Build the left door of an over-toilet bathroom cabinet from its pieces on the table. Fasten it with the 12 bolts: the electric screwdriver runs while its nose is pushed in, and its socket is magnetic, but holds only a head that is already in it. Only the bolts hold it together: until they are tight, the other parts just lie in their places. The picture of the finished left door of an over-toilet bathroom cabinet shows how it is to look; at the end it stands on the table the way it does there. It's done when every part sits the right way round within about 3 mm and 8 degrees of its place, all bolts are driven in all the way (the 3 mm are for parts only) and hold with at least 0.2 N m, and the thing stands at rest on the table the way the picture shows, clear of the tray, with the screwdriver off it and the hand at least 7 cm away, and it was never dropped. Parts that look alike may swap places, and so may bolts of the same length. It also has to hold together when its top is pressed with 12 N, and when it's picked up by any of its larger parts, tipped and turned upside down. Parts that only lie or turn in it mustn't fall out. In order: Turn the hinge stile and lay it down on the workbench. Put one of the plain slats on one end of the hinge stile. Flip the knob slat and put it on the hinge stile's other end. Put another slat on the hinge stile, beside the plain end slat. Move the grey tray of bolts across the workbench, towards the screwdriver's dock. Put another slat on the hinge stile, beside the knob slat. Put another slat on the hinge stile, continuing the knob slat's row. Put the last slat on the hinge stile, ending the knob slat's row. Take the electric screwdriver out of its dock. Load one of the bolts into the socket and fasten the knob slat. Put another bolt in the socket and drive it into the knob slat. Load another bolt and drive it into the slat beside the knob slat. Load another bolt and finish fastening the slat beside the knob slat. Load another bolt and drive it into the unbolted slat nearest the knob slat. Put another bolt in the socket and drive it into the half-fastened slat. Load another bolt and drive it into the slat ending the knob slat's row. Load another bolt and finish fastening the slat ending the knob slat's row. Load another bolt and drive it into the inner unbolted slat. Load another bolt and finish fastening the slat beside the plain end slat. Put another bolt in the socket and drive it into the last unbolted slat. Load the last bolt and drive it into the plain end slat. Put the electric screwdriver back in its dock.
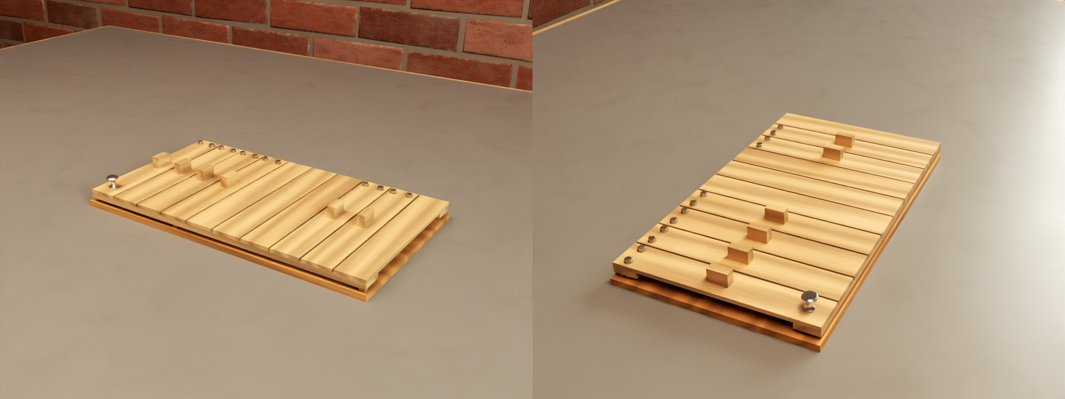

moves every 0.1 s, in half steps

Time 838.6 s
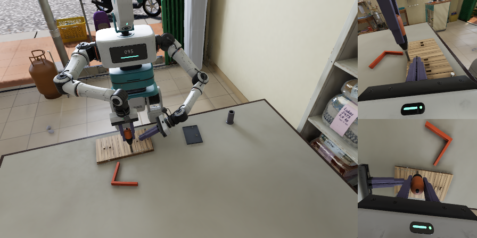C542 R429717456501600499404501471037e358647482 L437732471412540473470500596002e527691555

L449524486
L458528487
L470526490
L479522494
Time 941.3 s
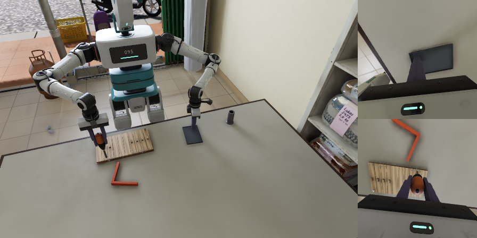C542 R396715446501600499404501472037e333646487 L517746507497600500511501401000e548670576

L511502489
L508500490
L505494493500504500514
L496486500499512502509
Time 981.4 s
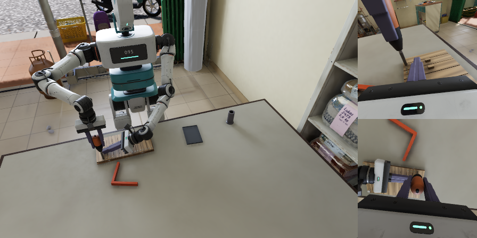C542 R392717445501600499404501471037e330647488 L389741456409540485484500599000e476695533

hold
hold
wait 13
R500506500
R500504500
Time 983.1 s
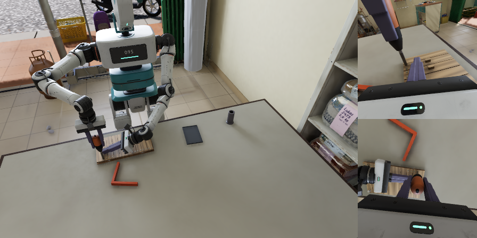C542 R392717445501600499404501471037e330647488 L389741456409539485484500599000e476695533

R500498500
R500492500
R499482502
R499468502
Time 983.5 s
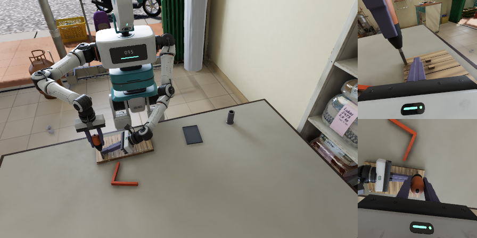C542 R392716445501600499404501471037e330646488 L389741455409539485484500599000e476695533

R502448501 L501504503501500498500
R501436498 L502502501
R500424500 L506498500
R499420502 L510490502501500498540
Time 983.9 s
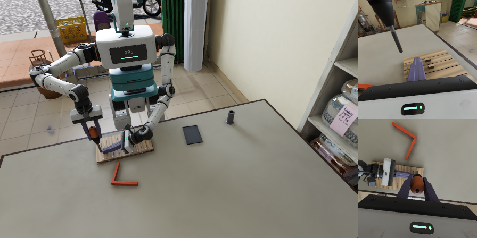C542 R392700445501600499404501471037e330641488 L390741456409540486484500599000e477695533

R501436503 L516478504
R500458500 L528470505
R500478500 L543470511501498498500
L556474520501496496500
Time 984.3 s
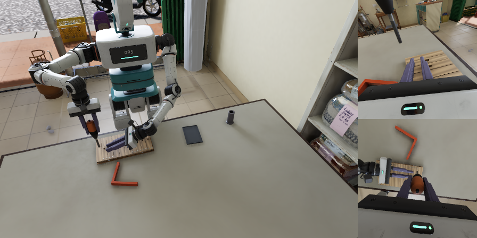C542 R392692445501600499404501471037e331637488 L397735457410542484483500598032e486697535

L572480531502494494500e577516539
L587484537503494493500
L592486539503494493500
L592486539505492493500
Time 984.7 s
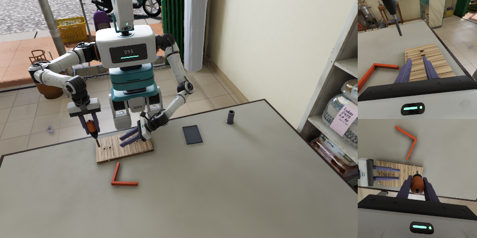C542 R392693445501600499404501471037e331636488 L416732465414547480477499597040e505699545

L590486540506492491500
L590486540504494491500
L590486540504494491500
L588488537504492491500
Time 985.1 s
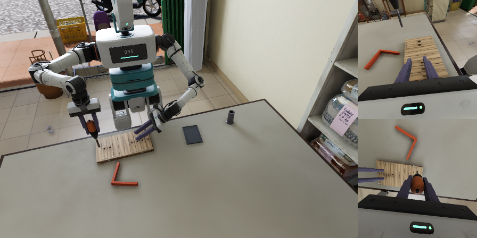C542 R392693445501600499404501471037e331636488 L436728474420554476470498595040e522696556

L589488536503492493500
L588488537503492493500
L588488537504492491500
L587486537504492491500
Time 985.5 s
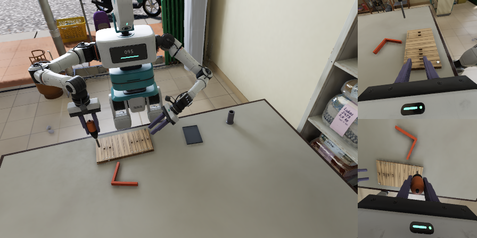C542 R392693445501600499404501471037e331636488 L456726482426560472463498593040e535690569

L588486539503492493500
L590486540503492493500
L591488541504492491500
L589490542504492491500
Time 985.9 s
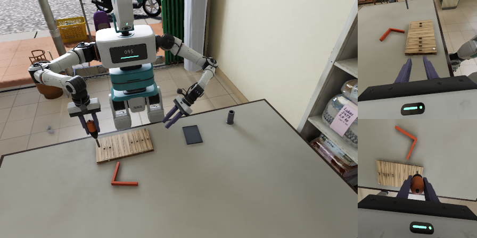C542 R392693445501600499404501471037e331636488 L476723491432566468457499590040e545680582

L586490539503492493500
L581488534503492493500
L561492524502494494500
L541496516501496496500
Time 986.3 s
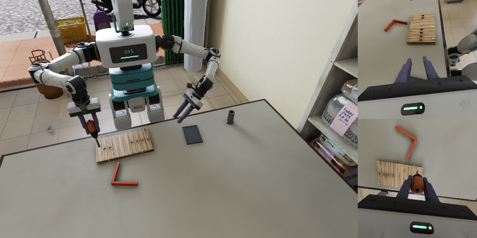C542 R392692445501600499404501471037e331636488 L491721498437569465452500588040e550669594

L520498508
hold
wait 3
L502500501
hold
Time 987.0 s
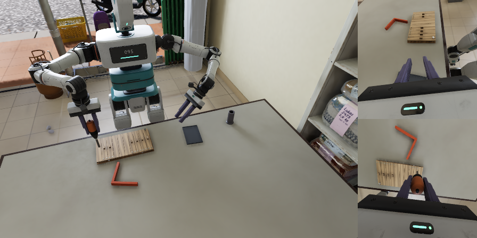C542 R392693445501600499404501471037e331636488 L493720498437570465451500587040e550667595

hold
hold
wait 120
R503498499 L501500503 B500500504
R510498497500498500500 L506500507500498500500 B500500510
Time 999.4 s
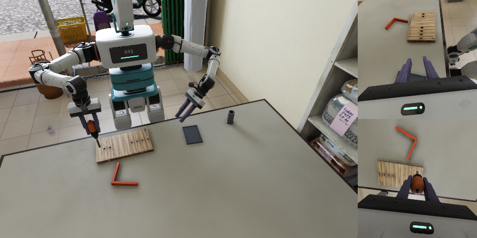C542 R393693444501600499404501471037e331636488 L494720500438570465450500587040e550667596

R520498497500496500500 L513500512500494500500 B500500518
R529496497500494500500 L517500516500494500500 B500500526
R534496497500494500500 L518500519500494500500 B500500533
R533498500498494499500 L518500519500494500500 B500500539
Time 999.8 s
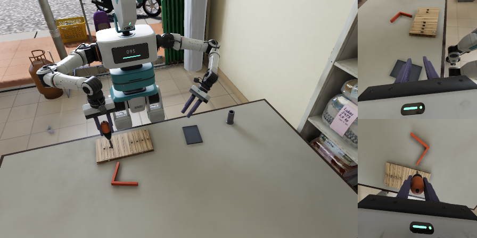C542 R412693443501600500409501458037e345636480 L505721510443570457439500579040e550662611

R531498500498494499500 L517500520500494500500 B500500546
R530498500500494500500 L515500519500494500500 B500500552
R529498503500494500500 L514500520500494500500 B500500558
R527498506498494499500 L513500518500496500500 B500500563
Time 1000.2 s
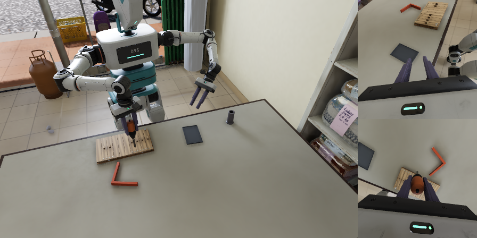C542 R442693445501600500420501440037e368636470 L519721531454570446424500565040e545655636

R525496506498494499500 L509500519500496500500 B500500567
R522496505 L506500518500496500500 B500500571
R519496506500496500500 L507500517500496500500 B500500575
R516498507 L506500514500496500500 B500500577
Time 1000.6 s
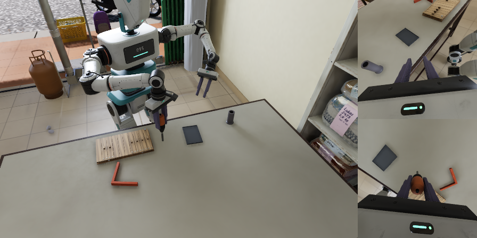C542 R478693457501600501438501422037e399636464 L530721559469570436410500543040e530648665

R512498508500498500500 L504500513 B500500579
R511498507499498498500 L500500510500498500500 B500500581
R509498506499498498500 L500500507 B500500582
R505496504500498500500 L499500506 B500500582
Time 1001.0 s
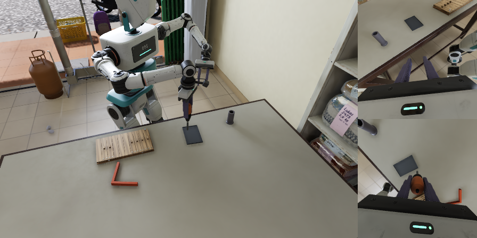C542 R507693475502600500458501409037e432636465 L534720587485570430402500521040e507645692

B500500582
L500500500 B500500581
R497498499 L501500497 B500500578
R494498495499502498500 L500500494 B500500575
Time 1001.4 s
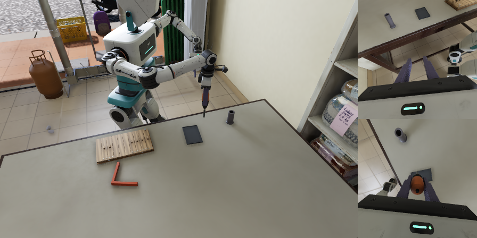C542 R534693505501600501484501401037e462636474 L529721620505570429400500494040e478645712

R493498489 L502500491500502500500 B500500572
R492498487500502500500 L502498489 B500500568
R492498487500504500500 L505500489500502500500 B500500564
R491498485500504500500 L505500486500504500500 B500500559
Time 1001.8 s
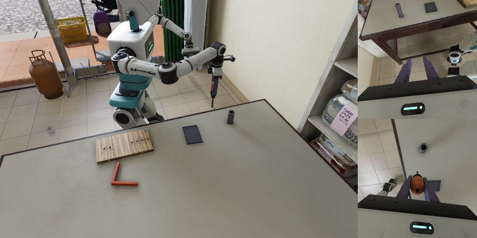C542 R547693528501600501503501400037e484636484 L522721640518570431403500475040e451648722

R490496482500504500500 L508500484500504500500 B500500554
R490498478500504500500 L508500484500506500500 B500500547
R491498475500504500500 L509500481500506500500e516526495 B500500541
R491498473500506500500 L510498479500506500500 B500500534
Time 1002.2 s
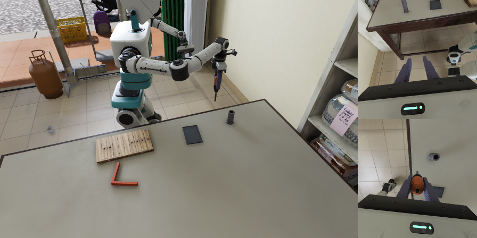C542 R553693542501600501513501401037e496636491 L516721651525570433406500466040e434655725

R489496472502506500500 L511498479500506500500 B500500527
R488496472502506500500e486494474 L513500480500506500500 B500500520
R489498470500506500500 L514500478500506500500e520538489 B500500513
R489498470500506500500 L515500476500506500500
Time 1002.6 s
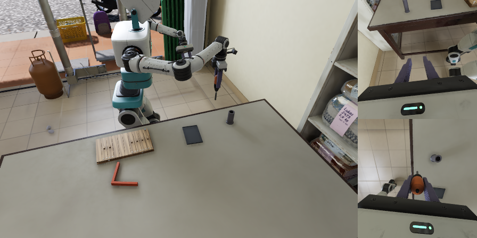C542 R553693543501600501514501401037e500636491 L515721652525570433406500465040e429661724

R490500469500506500500 L512502478500506500500
R492498476500506500500 L510500482502504500500
R494498487 L506500489502502500500
R497496495
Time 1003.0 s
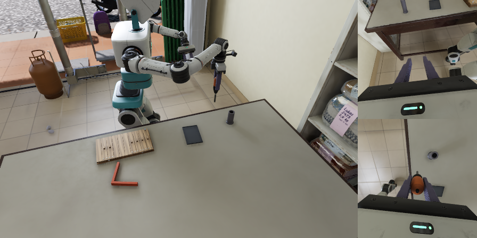C542 R551693539501600501511501401037e497637487 L517721648523570433405500468040e433667722

hold
hold
R500498500
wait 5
R505498497500504500500
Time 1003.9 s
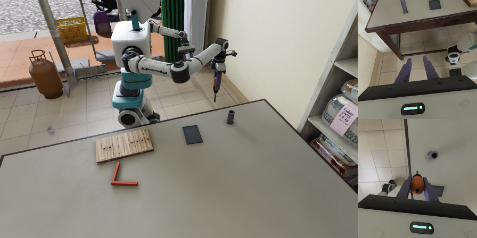C542 R551693539501600501511501401037e497636487 L517721648523570433405500468040e433667722

R512498488500508500500
R527496477500518500500
R542496463500528500500
R554496451500536500500
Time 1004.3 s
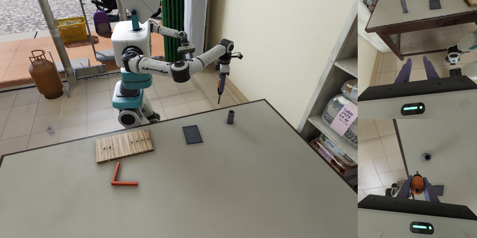C542 R559692532501600501494501400037e498636488 L517721648523570433405500468040e433667722

R564494443500544498500
R564494445498544498500
R557496450498540498500
R544498464498530498500
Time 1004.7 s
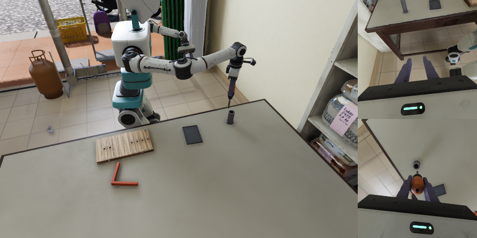C542 R572692521501600501463501407037e501636494 L517721648523570433405500468040e433667722

R529496477498520498500
R514496489498510500500
hold
hold
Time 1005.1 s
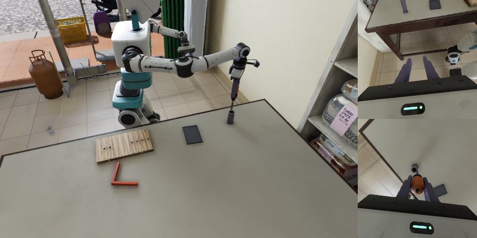C542 R574692518501600500457501410037e503635497 L517721648523570433405500468040e433667722

R500498500
hold
hold
hold
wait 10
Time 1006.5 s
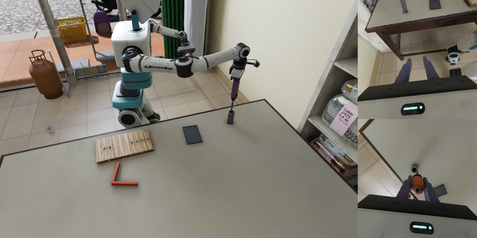C542 R574692518501600500457501410037e503635497 L517721648523570433405500468040e433667722

R499500504
R499506506
R496516509
R496524511
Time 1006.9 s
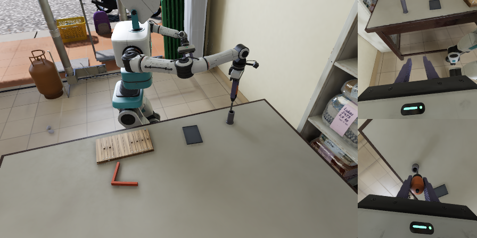C542 R574695520501600500457501410037e503636497 L517721648523570433405500468040e433667722

R495532513
R496538511
R497542507
R496546501502502500500
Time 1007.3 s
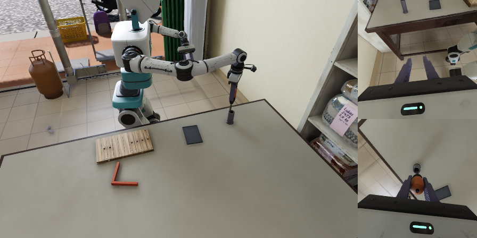C542 R574701522502600500457501410037e503640496 L517720648523570433405500468040e433667722

R494560499
R496580499
R496592497
R509508498502500502500
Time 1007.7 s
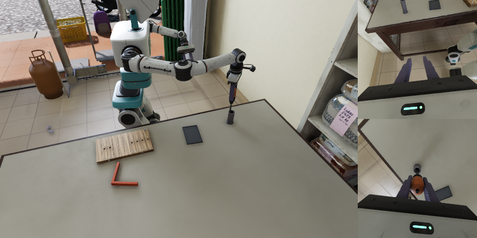C542 R574701522503600500456501410037e503640496 L517720648523570433405500468040e433666722

R507506493
R504508499500500498500
hold
hold
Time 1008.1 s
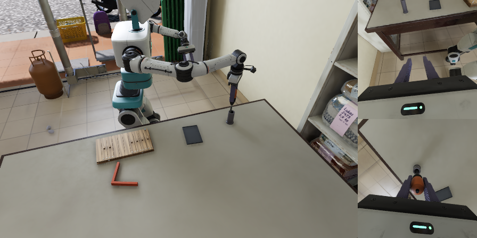C542 R574702522504600500456501410037e502641495 L517720648523570433405500468040e433667722

hold
hold
hold
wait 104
R502500500
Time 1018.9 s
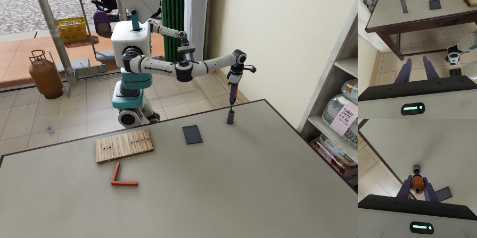C542 R574702522503600500456501410037e502640495 L517721648523570433405500468040e433667722

R504502501500500502500
R504504499
R504504499500500502500
R506506501
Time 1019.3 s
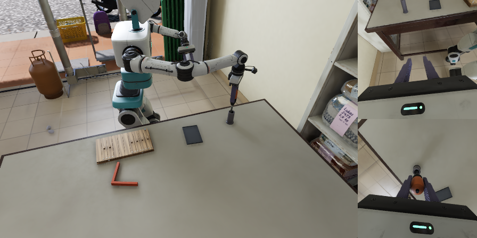C542 R575703522502600500456501410037e503641498 L517721648523570433405500468040e433667722

R504506501502500502500
R504508499
R504508501
R502508502
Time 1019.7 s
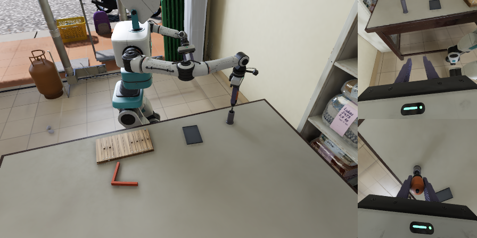C542 R576706522501600501456501410037e504642500 L517721648523570433405500468040e433667722

R500508500
R498508498
R498510500
R500510500
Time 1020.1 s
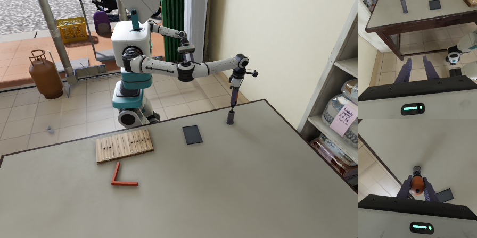C542 R576708522501600501456501410037e504643499 L517721648523570433405500468040e433667722

R500508500
R500508500
R500508500
R500508500
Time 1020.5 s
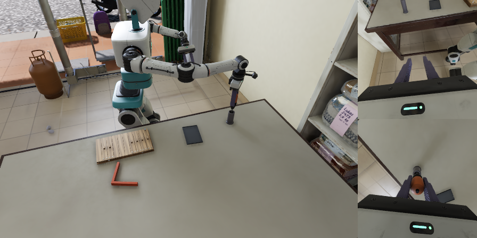C542 R576710522501600501456501410037e504644500 L517721648523570433405500468040e433667722

R500508500
R500508500
R500508500
R500510500
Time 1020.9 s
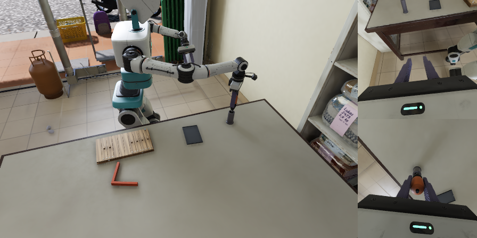C542 R577713522501600501456501410037e504645500 L517721648523570433405500468040e433667722

R500510502
R500510500
R500508500
R500508500
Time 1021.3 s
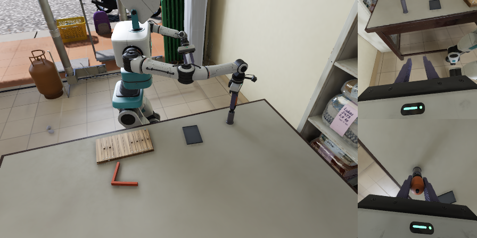C542 R577716522501600500456501410037e504647500 L517721648523570433405500468040e433667722

R500508500
R498510500
R498510500
R498508500
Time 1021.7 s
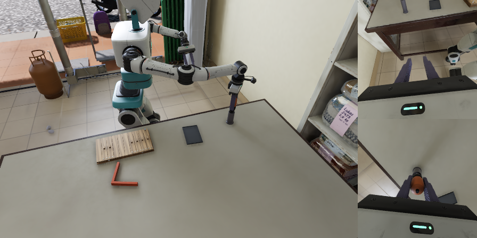C542 R576718522501600500456501410037e504648500 L517721648523570433405500468040e433667722

R500508500
R500506500
R500504498
hold
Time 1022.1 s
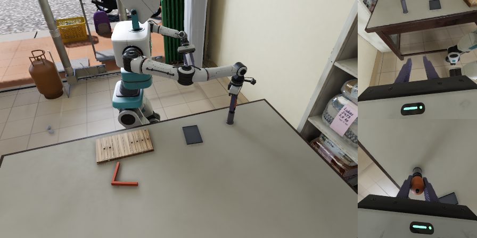C542 R576720522501600501456501410037e504649500 L517721648523570433405500468040e433667722

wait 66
R500500498
R500502498
hold
R500502498
R500504498498500500529
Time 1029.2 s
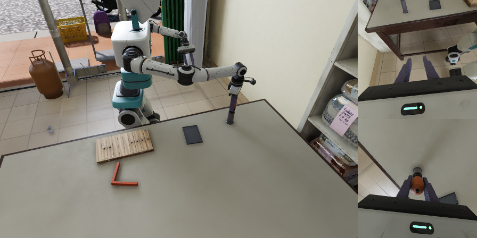C542 R576720522501600501456501410037e504649500 L517721648523570433405500468040e433667722

hold
hold
hold
hold
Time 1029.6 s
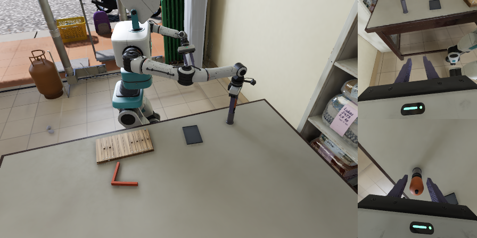C542 R576721521501600500456501410066e504649500 L517721648523570433405500468040e433667722

R500500502
hold
hold
R500496500
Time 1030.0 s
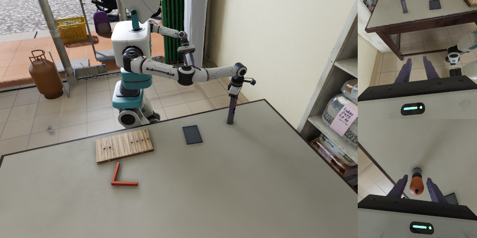C542 R576721522501600500456501410066e504649500 L517721648523570433405500468040e433667722

R500488500
R502474500
R500456500
R498440500
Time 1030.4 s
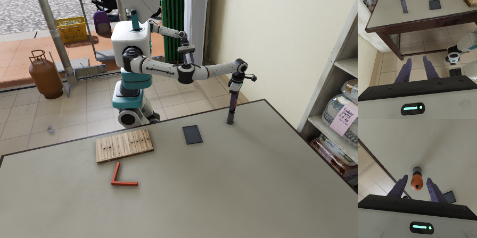C542 R577713522501600500456501410066e504646500 L517721648523570433405500468040e433667722

R500428500
R500426502
R500434502
R500448500
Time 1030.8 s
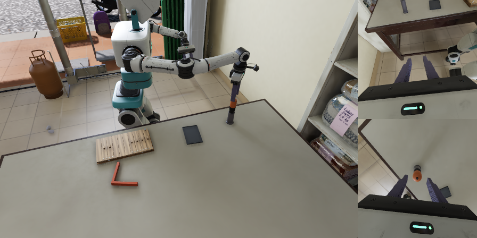C542 R577698522501600500456501410066e504639500 L517721648523570433405500468040e433667722

R500464498
R500480500
R500492500
hold
